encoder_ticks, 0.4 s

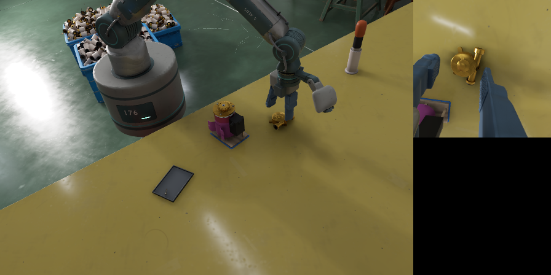R joints -61 47 85 -2 46 116, 344 561 51, 4 2 -100, 81 59 5, 70. Torso joints 109. Base. Camera 1142 394 781, -70 -10 -71, -1 99 -13
1352,2586,3009,2026,2573,3372,70,109,0,0,2048

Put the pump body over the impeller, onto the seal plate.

1352,2603,3012,2025,2553,3373,70,109,0,0,2048
